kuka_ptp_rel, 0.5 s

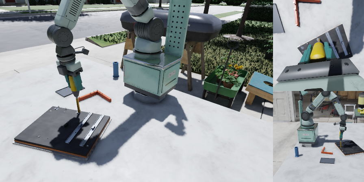R joints 13 37 -1 113 -4 38 -17, 401 -135 169, -14 -1 -99, -12 99 0, 40. Camera 778 489 527, -70 -53 -48, -61 79 3

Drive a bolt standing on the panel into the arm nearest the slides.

PTP_REL {A1 -0.09, A2 -0.88, A3 0.03, A4 -0.26, A5 0.07, A6 1.14, A7 0.01}
GRIP(29.6)
